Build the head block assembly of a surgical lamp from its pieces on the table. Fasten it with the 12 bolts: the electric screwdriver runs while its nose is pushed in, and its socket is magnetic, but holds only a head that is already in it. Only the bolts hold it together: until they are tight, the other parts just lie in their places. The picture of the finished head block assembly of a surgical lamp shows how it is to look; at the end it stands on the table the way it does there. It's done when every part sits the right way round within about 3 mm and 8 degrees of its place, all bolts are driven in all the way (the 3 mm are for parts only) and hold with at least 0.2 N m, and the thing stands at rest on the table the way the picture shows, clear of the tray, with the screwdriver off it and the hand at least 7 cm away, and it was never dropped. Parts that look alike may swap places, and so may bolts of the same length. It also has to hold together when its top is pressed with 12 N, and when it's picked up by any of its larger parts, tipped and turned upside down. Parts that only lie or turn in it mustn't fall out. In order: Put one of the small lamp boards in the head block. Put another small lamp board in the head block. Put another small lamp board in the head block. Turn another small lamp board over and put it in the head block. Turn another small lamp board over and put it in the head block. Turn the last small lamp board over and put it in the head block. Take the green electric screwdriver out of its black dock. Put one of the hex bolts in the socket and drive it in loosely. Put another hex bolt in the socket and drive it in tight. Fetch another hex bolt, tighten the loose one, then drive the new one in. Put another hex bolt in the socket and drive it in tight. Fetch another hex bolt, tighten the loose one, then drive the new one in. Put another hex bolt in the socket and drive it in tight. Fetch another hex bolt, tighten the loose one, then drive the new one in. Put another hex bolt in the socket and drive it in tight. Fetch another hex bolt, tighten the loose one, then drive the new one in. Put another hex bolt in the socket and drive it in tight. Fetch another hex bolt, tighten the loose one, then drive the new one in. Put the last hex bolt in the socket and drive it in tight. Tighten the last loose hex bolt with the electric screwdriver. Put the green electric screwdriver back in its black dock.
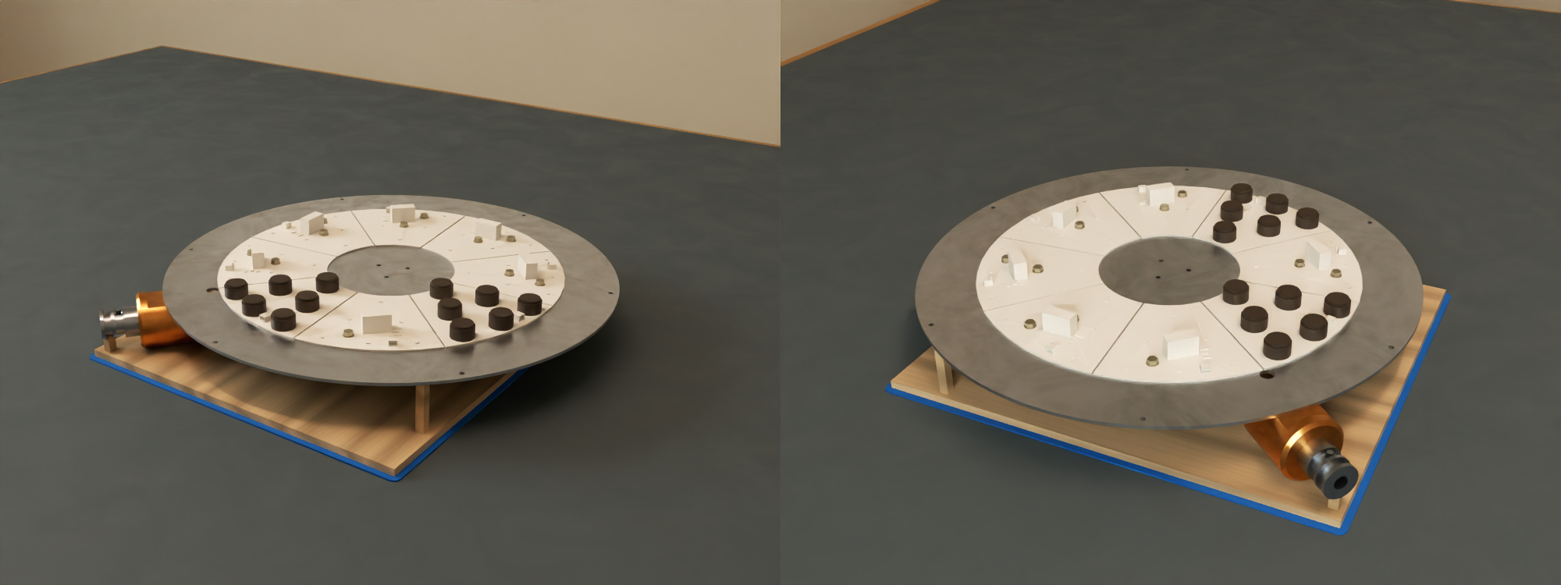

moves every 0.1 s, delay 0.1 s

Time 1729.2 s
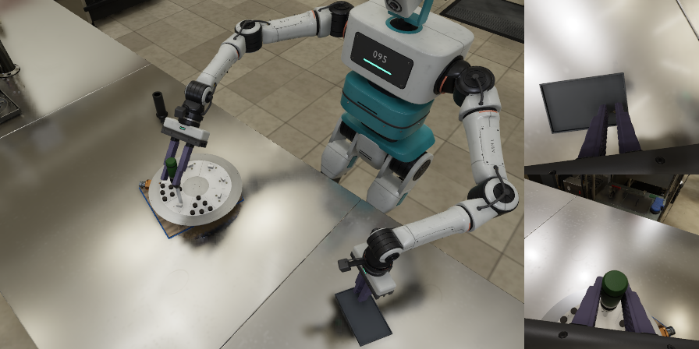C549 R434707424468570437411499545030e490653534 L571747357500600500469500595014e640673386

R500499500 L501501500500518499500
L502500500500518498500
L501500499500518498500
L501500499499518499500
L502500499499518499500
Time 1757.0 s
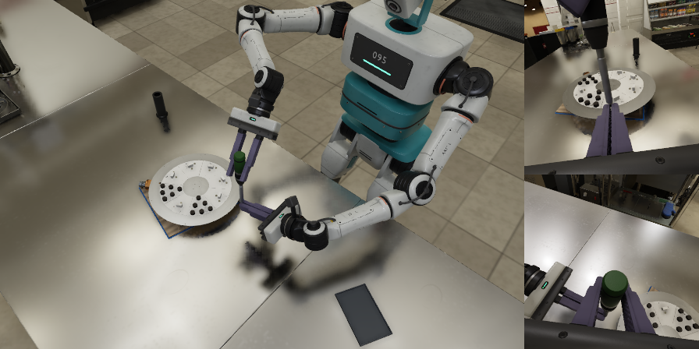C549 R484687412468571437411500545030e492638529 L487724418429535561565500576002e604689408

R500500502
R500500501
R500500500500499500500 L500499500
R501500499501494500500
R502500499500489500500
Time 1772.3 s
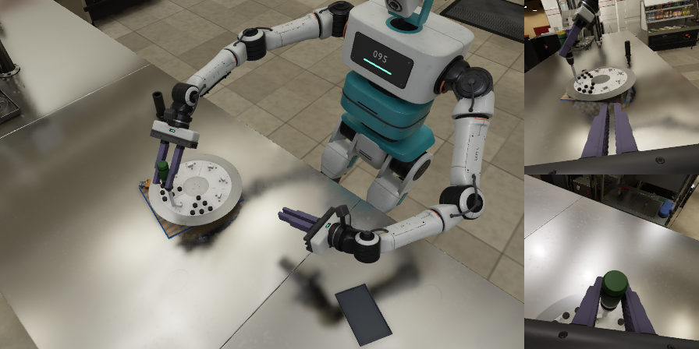C549 R429707421473571435407499538030e493655525 L516716405429534561565500576010e632691397

R500506500
hold
hold
hold
hold
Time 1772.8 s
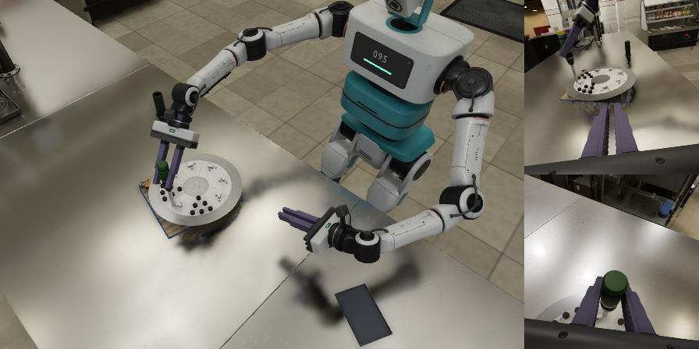C549 R429707421473571435407499538030e493655525 L516716405429534561565500576010e632691397

hold
R500506500
hold
hold
hold
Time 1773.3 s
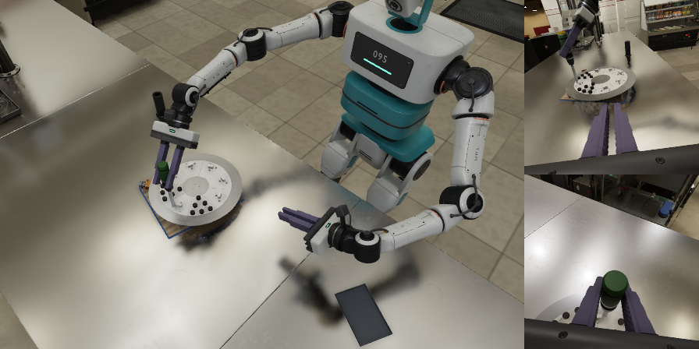C549 R429707421473571434407499538030e493655525 L516716405429534561565500576010e632691397

hold
hold
hold
R500506500
hold
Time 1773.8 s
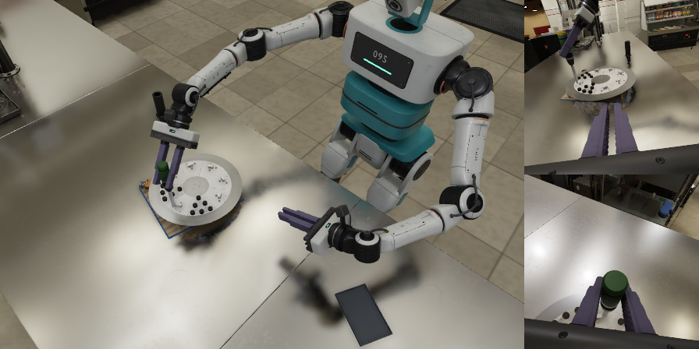C549 R429707421473571434407499538030e493655525 L516716405429534561565500576010e632691397

hold
hold
hold
hold
hold
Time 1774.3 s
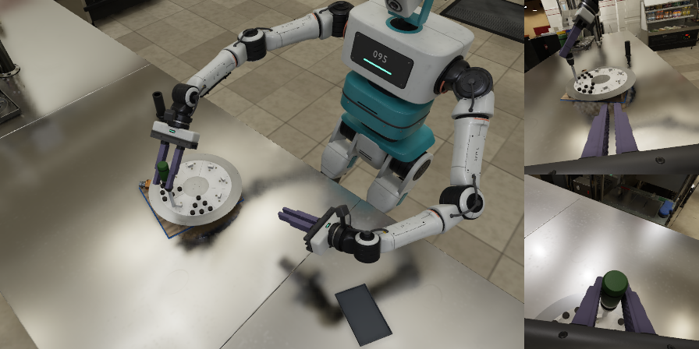C549 R429708421473571434407499538030e493655525 L516716405429534561565500576010e632691397

R500506500
hold
hold
hold
hold
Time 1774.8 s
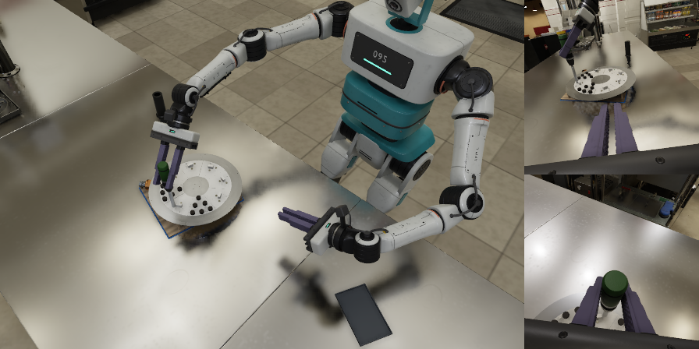C549 R429708421473571434407499537030e493655525 L516716405429534561565500576010e632691397

hold
hold
hold
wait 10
R500503500
R500498500
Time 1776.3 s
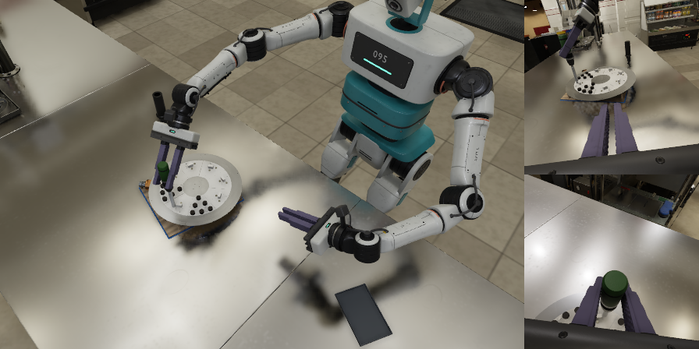C549 R429708421473571434407499538030e493655525 L516716405429534561565500576010e632691397

R502492501
R505485503
R509481505
R513488507 L501499500
R512501506e495495516
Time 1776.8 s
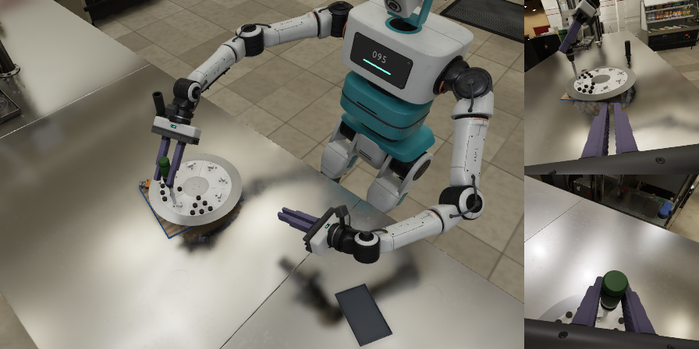C549 R431703422473571435407499538030e491652529 L516716405429534561565500576010e632691397

R506507504
R503506502
hold
R500500500
hold
